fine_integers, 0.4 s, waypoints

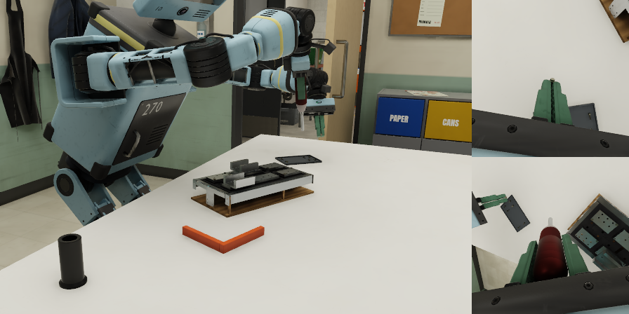R 533 83 290, -1 39 -92, 33 -87 -37, 34. L 550 328 123, 24 -42 -88, -92 -38 -8, 2. Base. Camera 850 -1164 422, -37 89 -25, 92 39 2
53341,8278,28978,-26995,-4634,-851,3352,54981,32789,12324,23555,-16079,6642,186,0,0,0

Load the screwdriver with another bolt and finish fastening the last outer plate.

57429,14476,29749,-24411,-4149,-1501,47,57241,29075,16161,21295,-17305,9369,0,1,3,0
